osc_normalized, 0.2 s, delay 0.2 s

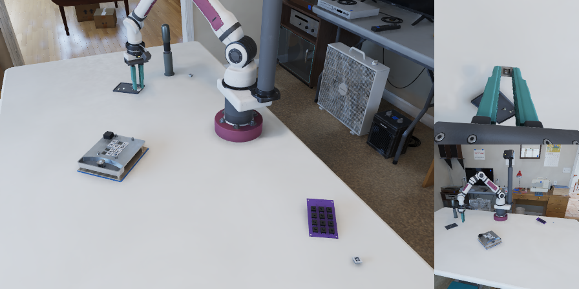R 283 -322 77, 6 -3 -100, 98 20 5, 16. Camera 478 984 721, -30 -75 -59, -93 38 0

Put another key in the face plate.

[0.105, 0.266, 0.018, -0.014, -0.025, 0.158, 0.76]
